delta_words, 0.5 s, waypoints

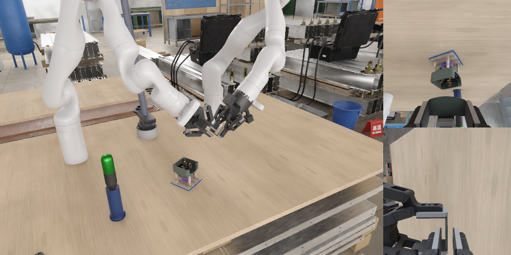R 46 423 873, 63 71 31, -64 70 -32, 14. L 81 431 889, -63 71 -32, 45 0 -89, 43. Camera 605, -1 43 90, 100 3 0

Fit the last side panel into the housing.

R right 3 down 2 away 1 tipaway 0 L right 0 close 6
